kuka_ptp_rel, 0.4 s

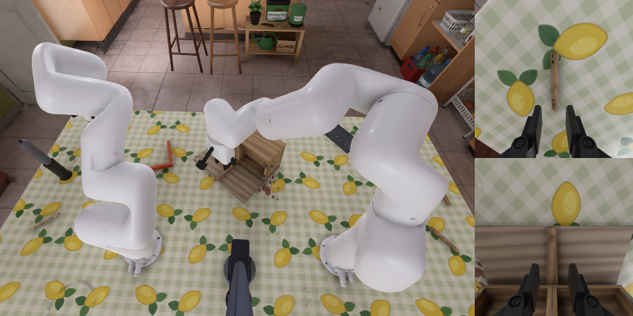R joints 67 17 -14 119 6 44 -90, 358 78 97, 0 0 -100, 64 77 0, 36. L joints 5 47 -50 94 41 59 -96, 553 660 72, 0 0 -100, -62 -79 0, 30. Camera -89 3 796, 55 2 -83, 4 -100 0

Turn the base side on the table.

R: PTP_REL {A1 -0.67, A2 2.16, A3 0.65, A4 1.08, A5 0.77, A6 -3.20, A7 -0.69}
